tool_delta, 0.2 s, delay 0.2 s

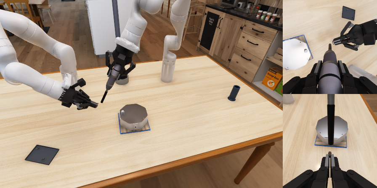R -218 518 592, 74 64 22, 28 0 -96, 2. L -106 369 623, -42 90 -13, -90 -41 11, 32. Camera 1438, 1 61 79, 100 -2 0

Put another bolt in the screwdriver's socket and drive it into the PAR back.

R504501506500500500498 L499500500500500500490
